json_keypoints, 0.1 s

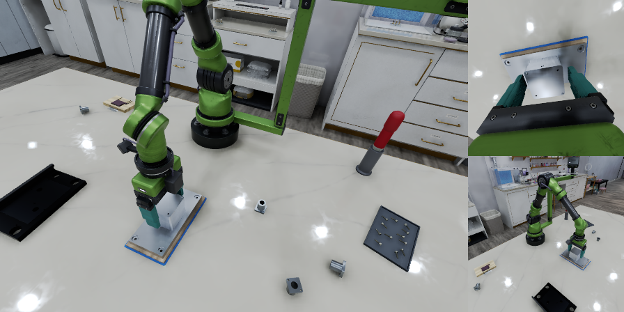R 367 55 60, -1 0 -100, -100 -1 1, 84. Camera 607 294 500, -70 -25 -67, -38 92 6
{"arm": {"points": [367.5, 54.6, 180.0, 418.8, 55.4, 59.7, 314.9, 54.5, 60.3]}}

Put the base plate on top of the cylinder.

{"arm": {"points": [367.5, 54.6, 183.0, 418.8, 55.4, 62.7, 314.9, 54.5, 63.3]}}
